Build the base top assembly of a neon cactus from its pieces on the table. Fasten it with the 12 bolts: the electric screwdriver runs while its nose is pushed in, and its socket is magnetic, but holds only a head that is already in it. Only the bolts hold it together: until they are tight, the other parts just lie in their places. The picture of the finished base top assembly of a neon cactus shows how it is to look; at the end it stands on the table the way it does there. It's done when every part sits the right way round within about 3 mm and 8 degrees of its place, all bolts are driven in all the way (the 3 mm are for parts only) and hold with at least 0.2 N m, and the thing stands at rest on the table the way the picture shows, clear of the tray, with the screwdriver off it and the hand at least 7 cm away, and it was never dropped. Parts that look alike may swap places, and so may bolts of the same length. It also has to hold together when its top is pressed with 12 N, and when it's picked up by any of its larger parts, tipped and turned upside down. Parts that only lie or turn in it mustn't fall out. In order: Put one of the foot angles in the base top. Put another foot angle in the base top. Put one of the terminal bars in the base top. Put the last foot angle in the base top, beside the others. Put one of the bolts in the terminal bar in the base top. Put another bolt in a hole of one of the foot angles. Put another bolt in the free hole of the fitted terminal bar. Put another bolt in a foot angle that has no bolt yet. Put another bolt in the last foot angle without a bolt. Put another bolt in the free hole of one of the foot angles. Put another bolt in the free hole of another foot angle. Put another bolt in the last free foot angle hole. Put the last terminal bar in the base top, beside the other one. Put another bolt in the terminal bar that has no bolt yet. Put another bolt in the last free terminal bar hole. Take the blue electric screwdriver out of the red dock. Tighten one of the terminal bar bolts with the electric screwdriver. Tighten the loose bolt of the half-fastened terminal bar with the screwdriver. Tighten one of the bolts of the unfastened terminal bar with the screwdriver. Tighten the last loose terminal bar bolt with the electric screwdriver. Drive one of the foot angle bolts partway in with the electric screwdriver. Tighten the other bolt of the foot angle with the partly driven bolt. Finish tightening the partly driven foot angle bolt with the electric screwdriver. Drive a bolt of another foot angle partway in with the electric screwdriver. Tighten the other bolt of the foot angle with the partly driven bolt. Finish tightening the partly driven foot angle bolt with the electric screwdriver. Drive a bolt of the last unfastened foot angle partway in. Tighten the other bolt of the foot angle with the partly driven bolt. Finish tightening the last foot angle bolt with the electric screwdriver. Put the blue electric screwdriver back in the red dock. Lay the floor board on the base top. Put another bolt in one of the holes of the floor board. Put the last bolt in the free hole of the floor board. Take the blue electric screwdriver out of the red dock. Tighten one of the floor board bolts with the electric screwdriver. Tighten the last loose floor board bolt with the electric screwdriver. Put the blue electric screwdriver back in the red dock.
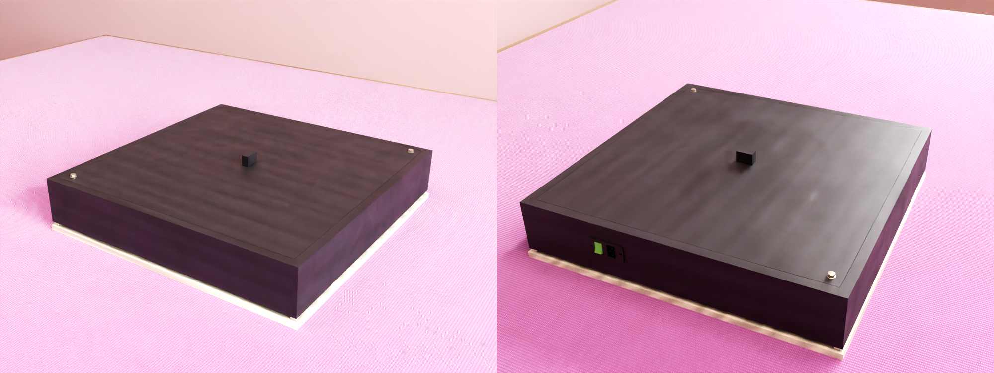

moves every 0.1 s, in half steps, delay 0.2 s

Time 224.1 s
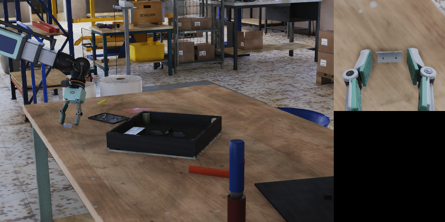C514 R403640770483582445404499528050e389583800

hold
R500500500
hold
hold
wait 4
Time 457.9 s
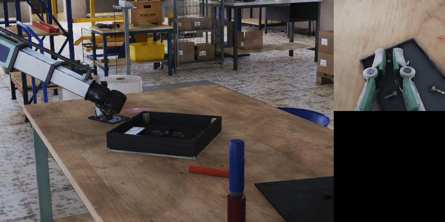C514 R428640800463541583591500541010e427607756

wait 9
R500500500500500500490
hold
hold
hold
hold
hold
hold
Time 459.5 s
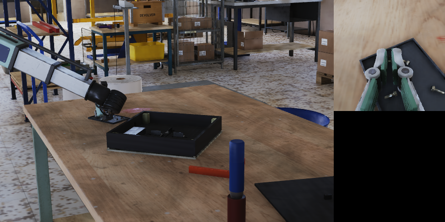C514 R428640800463541583591500541006e427607756

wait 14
R500496500
R502490501
R502480501
R502470501
R504454498498500499500
R508436491497502498500
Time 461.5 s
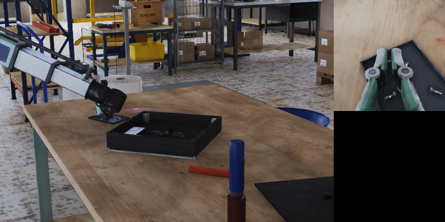C514 R428638800463541583591500541006e427606756

R520420477489506496500
R535410458481512494500
R550412441472518489500
R559422428466522487500
